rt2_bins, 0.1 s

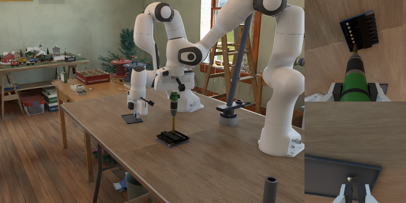R 413 -328 34, 7 -4 -100, 5 100 -4, 8. L 364 -20 218, 2 0 -100, 97 -26 2, 35. Camera 1202 1146 635, -50 -82 -30, -85 52 -2

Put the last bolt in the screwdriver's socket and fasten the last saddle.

0 128 129 128 134 130 99 227 128 128 128 128 128 128 255
